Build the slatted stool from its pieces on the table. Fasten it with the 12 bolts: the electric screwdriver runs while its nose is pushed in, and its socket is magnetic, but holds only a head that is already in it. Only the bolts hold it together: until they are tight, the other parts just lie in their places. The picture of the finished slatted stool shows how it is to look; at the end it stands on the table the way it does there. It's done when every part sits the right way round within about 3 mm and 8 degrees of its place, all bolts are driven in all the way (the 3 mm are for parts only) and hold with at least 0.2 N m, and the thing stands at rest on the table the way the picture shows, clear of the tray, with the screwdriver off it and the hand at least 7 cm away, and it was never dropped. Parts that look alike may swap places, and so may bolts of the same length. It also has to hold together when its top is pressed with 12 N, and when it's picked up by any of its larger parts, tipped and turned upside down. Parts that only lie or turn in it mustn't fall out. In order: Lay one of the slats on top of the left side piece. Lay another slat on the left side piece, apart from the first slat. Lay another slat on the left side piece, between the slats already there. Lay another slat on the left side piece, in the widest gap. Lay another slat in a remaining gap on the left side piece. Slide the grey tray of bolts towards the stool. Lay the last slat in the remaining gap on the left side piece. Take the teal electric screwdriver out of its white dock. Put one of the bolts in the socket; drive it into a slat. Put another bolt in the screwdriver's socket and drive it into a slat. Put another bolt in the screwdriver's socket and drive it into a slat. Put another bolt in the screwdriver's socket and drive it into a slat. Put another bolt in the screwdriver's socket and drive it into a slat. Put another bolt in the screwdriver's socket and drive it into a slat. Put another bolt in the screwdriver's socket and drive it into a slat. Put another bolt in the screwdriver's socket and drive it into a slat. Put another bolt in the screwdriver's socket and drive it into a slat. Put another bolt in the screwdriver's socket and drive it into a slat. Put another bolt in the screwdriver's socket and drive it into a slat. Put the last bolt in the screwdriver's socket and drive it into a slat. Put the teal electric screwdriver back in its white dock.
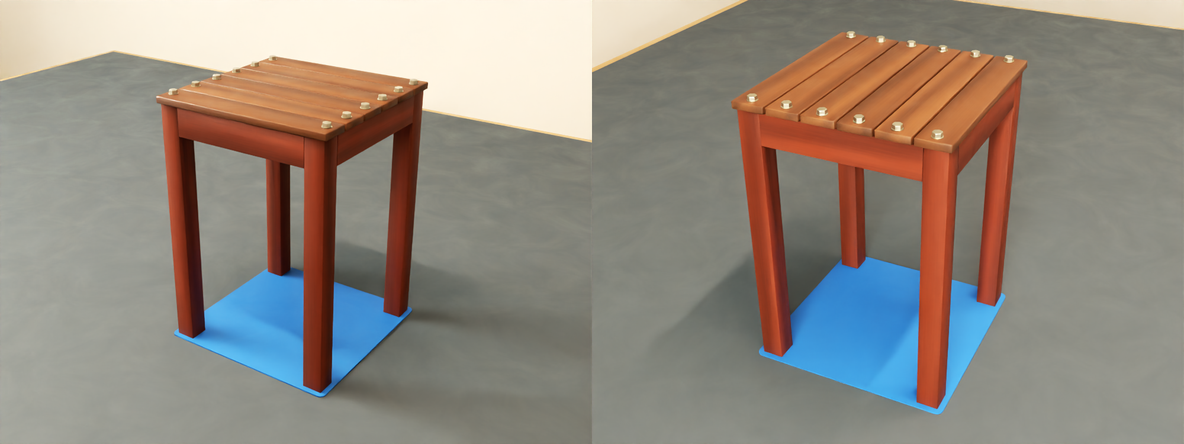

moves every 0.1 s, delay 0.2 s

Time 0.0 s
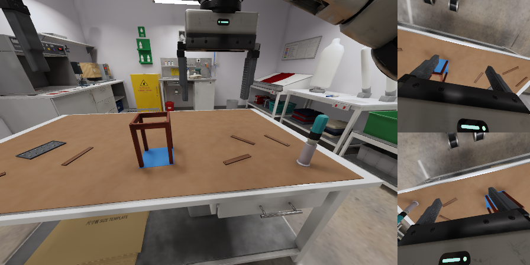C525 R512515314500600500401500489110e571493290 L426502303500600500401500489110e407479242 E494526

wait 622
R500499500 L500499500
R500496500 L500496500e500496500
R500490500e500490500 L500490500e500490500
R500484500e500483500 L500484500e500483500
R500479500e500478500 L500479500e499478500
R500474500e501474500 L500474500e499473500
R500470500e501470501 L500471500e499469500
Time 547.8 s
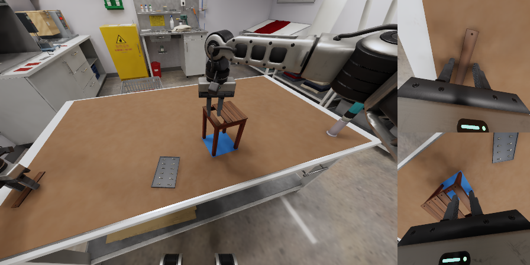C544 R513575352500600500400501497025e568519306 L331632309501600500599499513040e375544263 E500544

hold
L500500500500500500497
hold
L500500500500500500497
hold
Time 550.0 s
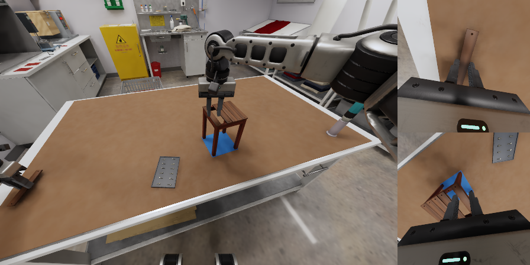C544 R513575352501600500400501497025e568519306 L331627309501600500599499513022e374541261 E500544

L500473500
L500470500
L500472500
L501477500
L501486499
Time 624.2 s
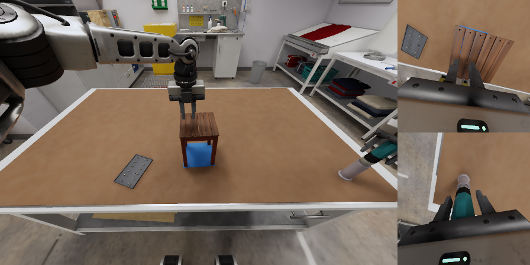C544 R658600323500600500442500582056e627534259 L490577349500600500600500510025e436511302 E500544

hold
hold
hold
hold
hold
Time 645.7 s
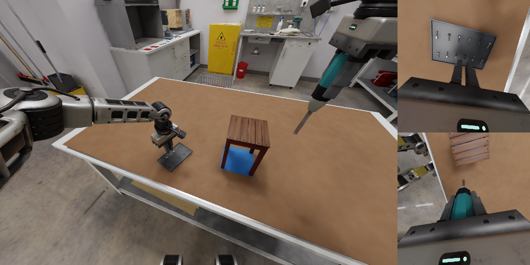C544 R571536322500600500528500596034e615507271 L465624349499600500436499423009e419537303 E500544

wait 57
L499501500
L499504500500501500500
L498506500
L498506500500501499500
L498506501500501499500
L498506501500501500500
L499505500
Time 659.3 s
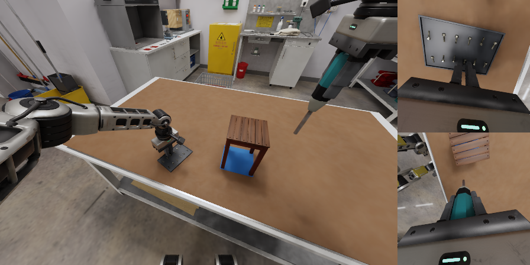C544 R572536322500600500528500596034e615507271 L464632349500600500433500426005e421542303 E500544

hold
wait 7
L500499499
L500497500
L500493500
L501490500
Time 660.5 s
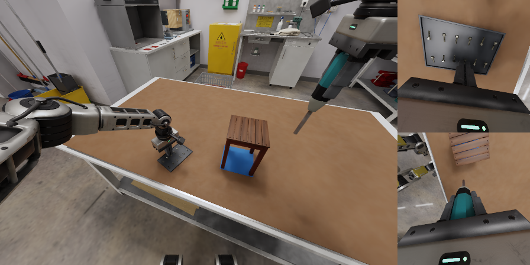C544 R571536322500600500528500596034e615507271 L464631349500600500433500426002e421542303 E500544

L502487499499500498500
L505485499497499496500
L510484498496498493500
L517482497494497490500
L522480495492496487500
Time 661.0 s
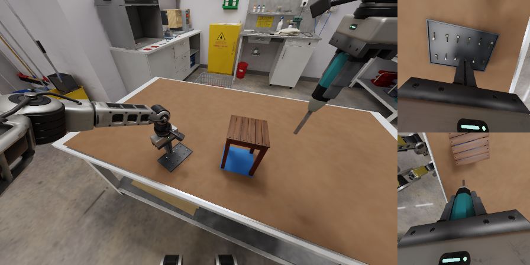C544 R571536322500600500528500596034e615507271 L466625349504600497433501426002e419539302 E500544

L525479494491495485500
L527478494491495484500
L527477493491495484500
L527477493491495484500
L526476494491495484500
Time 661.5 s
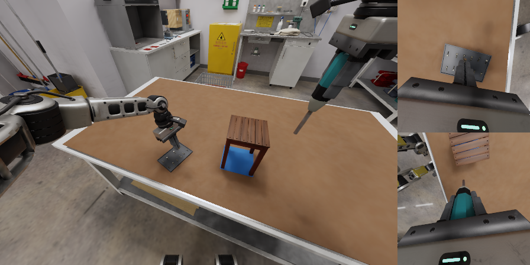C544 R571536322500600500528500596034e615507271 L479614346530594484440505420002e418541302 E500544

L526476495491495483500
L526476495491495483500
L526477495490495484500
L526476494490495484500
L526475494491495483500
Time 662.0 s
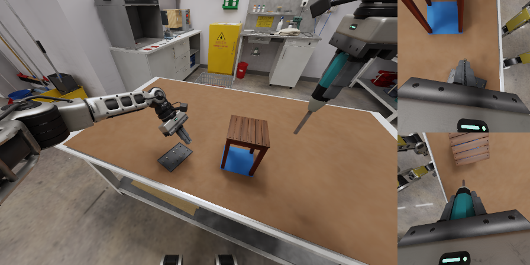C544 R571536322500600500528500596034e615507271 L494600343560575473451508413002e418545301 E500544

L525475495491495483500
L525474495491495484500
L526474495491495484500
L526474495491495484500
L525475496491495484500
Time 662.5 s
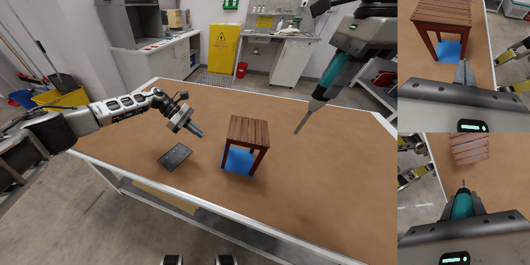C544 R572536322500600500528500596034e615507271 L507587340580551469461506408002e419550300 E500544

L525476496492496485500
L525480495493496486500
L526486494494497489500
L524493494496498493500
L521499495498499497500
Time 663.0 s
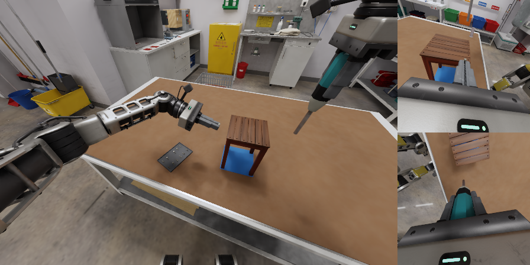C544 R572536322500600500528500596034e615507271 L522575337593521470470501405002e423557299 E500544

L515502497
L508503498
L502504500
L500504500
L500504499e498500501
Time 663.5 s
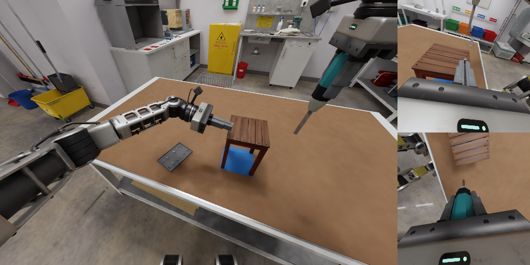C544 R571536322500600500528500596034e615507271 L528575336594518471471500404002e427559300 E500544

hold
L500501500
hold
hold
hold
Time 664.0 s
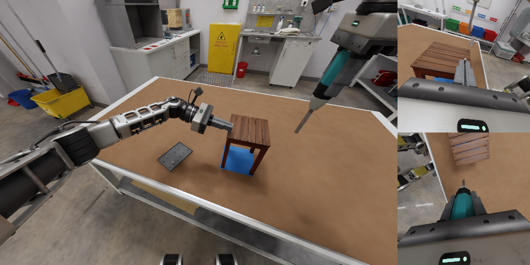C544 R571534322500600500527500596034e615506271 L529575336594518471471500404002e427558300 E500544

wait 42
R497498501
R492498502
R484497505e492492508
R474497509
R464495512
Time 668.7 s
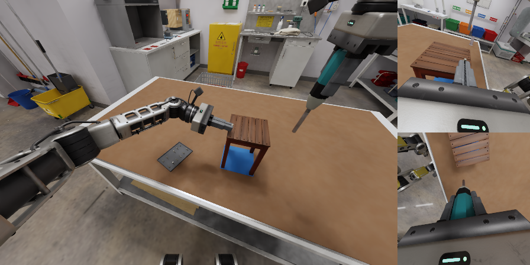C544 R568534323500600500528500596034e613505273 L529576336594518471471500404002e427558300 E500544

R456494514
R452492516
R450490517e462484525
R452491516
R457494513
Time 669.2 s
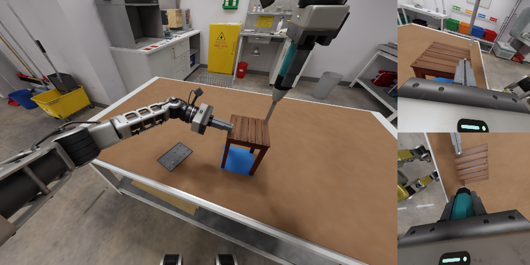C544 R545532331500600499528500596034e597498286 L529576336594518471471500404002e427558300 E500544

R466499510
R477502507
R486505505
R494508502
R499509501
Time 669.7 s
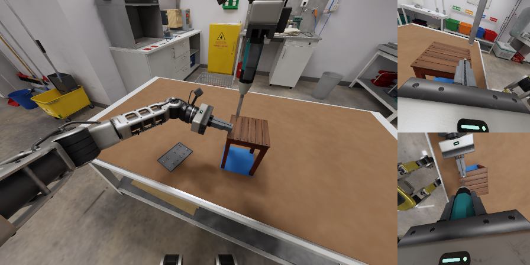C544 R528532336500600500528500596034e584496293 L529576336594518471471500404002e428559300 E500544

R501507500
R500504500
hold
hold
hold
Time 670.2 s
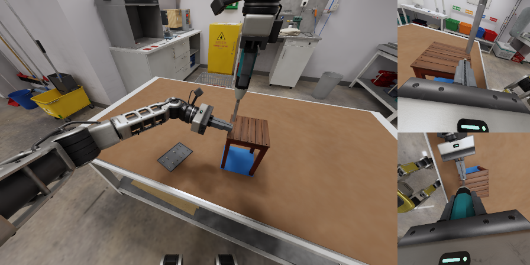C544 R528536336500600500528500596034e584498294 L529576336594518471471500404002e427559300 E500544

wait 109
R500500499
R500501499
R500502500
R500503500
R500504500
R500504499
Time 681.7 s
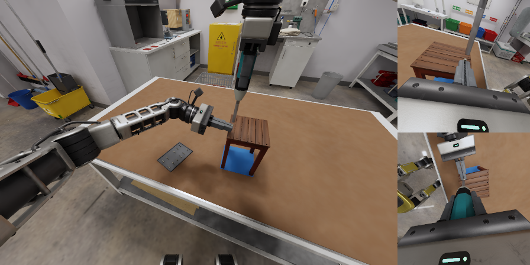C544 R528537336500600500528500596034e585498294 L529576336594518471471500404002e427559300 E500544

R500503499 L499499500
R500502500
hold
hold
hold
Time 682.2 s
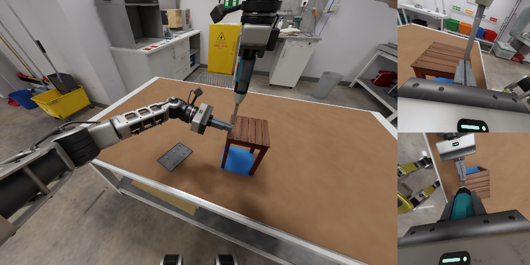C544 R528539336500600500528500596034e585499294 L528576336594518471470500404002e427559300 E500544

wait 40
R500499501
R500499502499500500500
hold
hold
hold
hold
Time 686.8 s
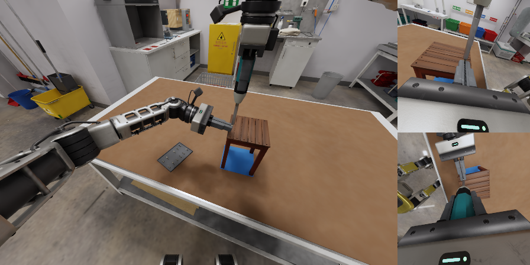C544 R528539336500600499528501596034e585499295 L528576336594518471471500404002e427559300 E500544

hold
R500499500
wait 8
R500501499
R499503499
R500506500
R500509500 L501499500500500499500
R500508500
hold
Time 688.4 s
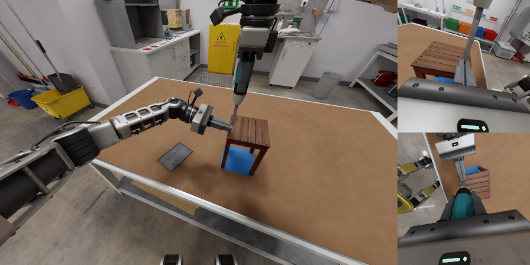C544 R528541336500600499527501596034e585500295 L528577336594519471471500404002e427559300 E500544

hold
R500503500
hold
hold
R500500500
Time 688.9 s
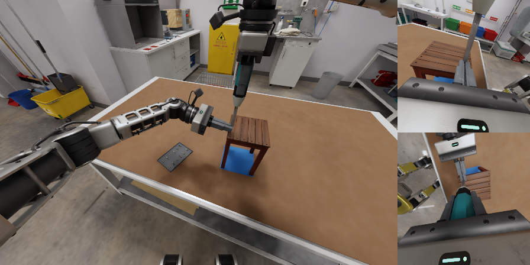C544 R528542336500600499527501596034e585500295 L529577336594518471470500404001e427559300 E500544

R500497500
hold
R499499500
hold
hold
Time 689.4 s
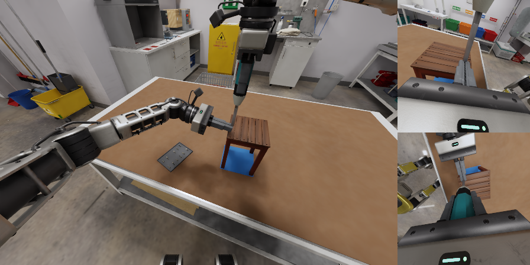C544 R528541336500600499528501596034e585500295 L529576336594518471470500404001e428559300 E500544

R500500500
hold
hold
hold
hold
hold
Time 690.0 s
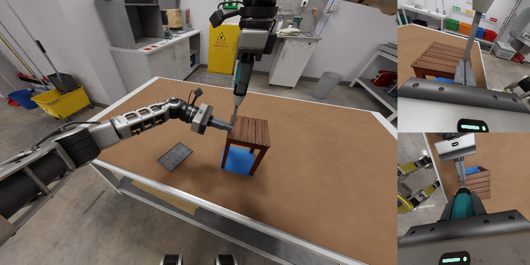C544 R528541337500600499528501596034e585500295 L529576336594518471471500404001e427559300 E500544

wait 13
L500500499500500500514
L500500499500500500507
hold
R500499500
R500499500
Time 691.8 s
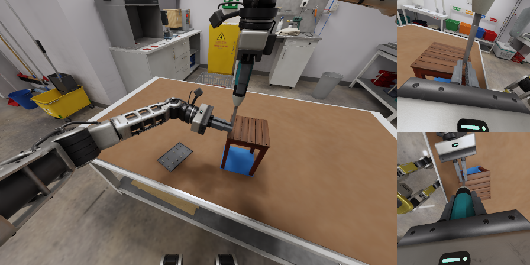C544 R528541336500600499528501596034e585500295 L529576336594518471471500404009e427559300 E500544

R500498500 L499500500500500500497
R501497500 L499500500500500500505
R501495500
R501493500
R500491500
R500490500 L500500500500500500504
R503490502
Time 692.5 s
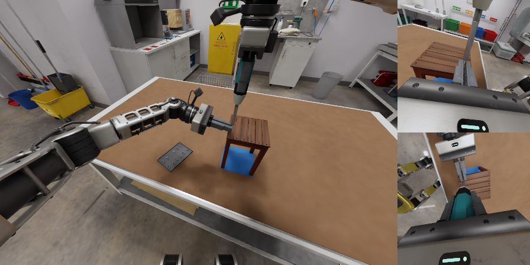C544 R528539337500600499528501596034e585500295 L528576336594518471471500404004e427559300 E500544

R507492505
R515495510
R522497516 L500500500
R529499521
R533500525
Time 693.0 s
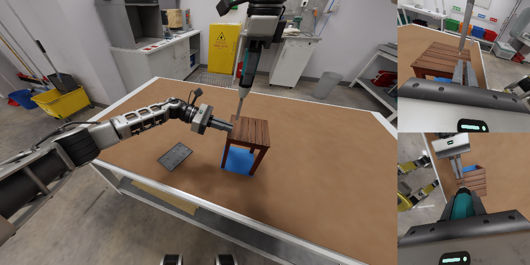C544 R534536341500600499527501596034e586499294 L529576336594518471471500404007e427559300 E500544

R534501526501500500500
R532502525
R526505520
R520509515
R512510509
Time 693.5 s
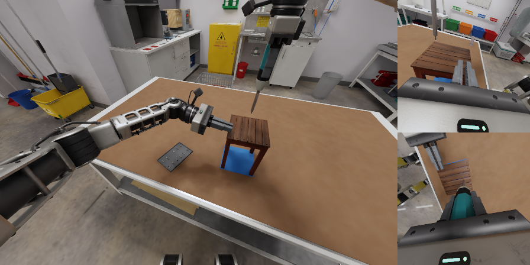C544 R551538354500600499527501596034e587503295 L529576336594518471471500404007e427559300 E500544

R506509504
R502506501
hold
hold
hold
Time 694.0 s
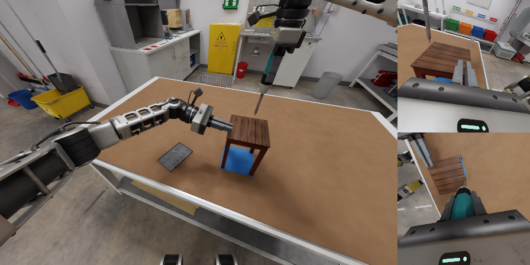C544 R555542356500600500528500596034e588505295 L528576336594518471471500404007e427559300 E500544

R499498500
hold
hold
hold
hold
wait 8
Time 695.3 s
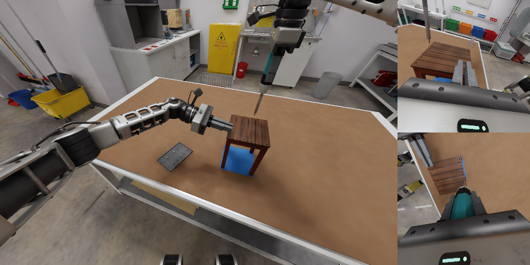C544 R554542356500600500528500596034e588505295 L528576336594518471471500404007e427559300 E500544

hold
hold
hold
hold
hold
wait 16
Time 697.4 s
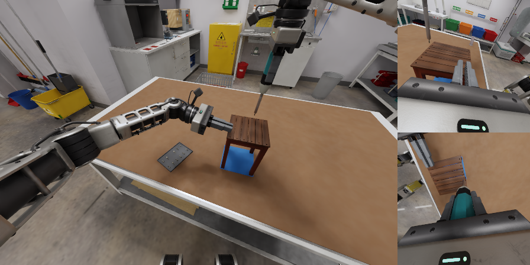C544 R554542356500600500528500596034e588505295 L528576336594518471471500404007e427559300 E500544

hold
hold
hold
hold
hold
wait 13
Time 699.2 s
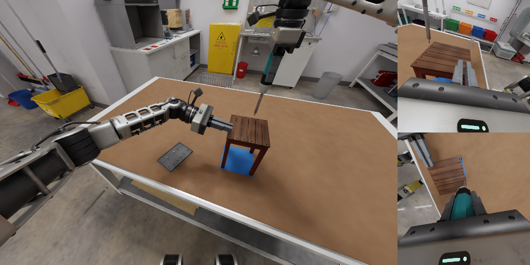C544 R554542356500600500528500596034e588505295 L528576336594518471471500404007e427559300 E500544

hold
hold
hold
hold
hold
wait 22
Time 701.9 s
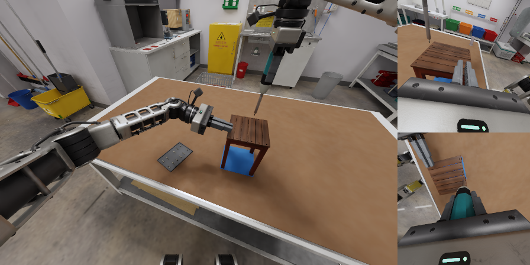C544 R554542356500600500528500596034e588505295 L528576336594518471471500404007e427559300 E500544

hold
hold
hold
hold
hold
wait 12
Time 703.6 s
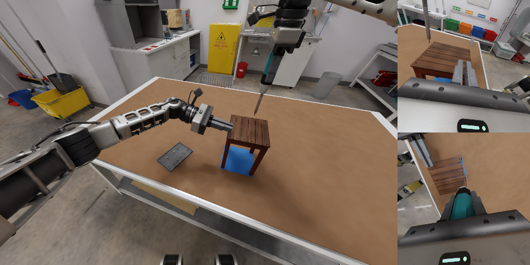C544 R554542356500600500528500596034e588505295 L528576336594518471471500404007e427559300 E500544

hold
hold
hold
hold
hold
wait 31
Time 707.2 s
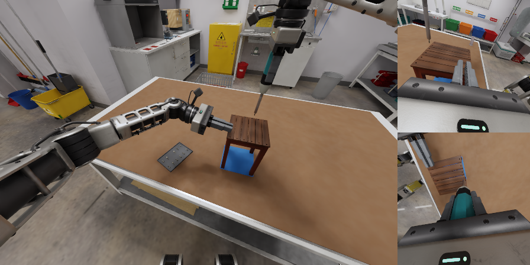C544 R554542356500600500528500596034e588505295 L528576336594518471471500404007e427559300 E500544

hold
hold
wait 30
R499499500 L498499500
R499500500 L495498501
R498502500 L492496502
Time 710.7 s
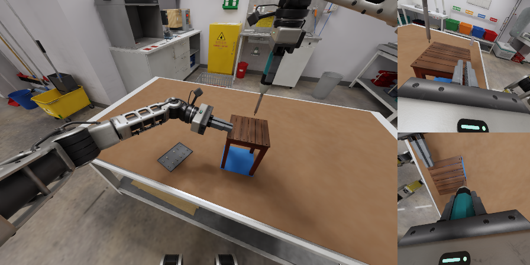C544 R554542356500600500528500596034e588505295 L528576336594518471471500404007e427559300 E500544

R498503500 L489496503
R498504500 L487497504501500501500
R498504500 L485499504502501503500
R499503500 L483505503503502506500
R500501500 L483512502505503510500
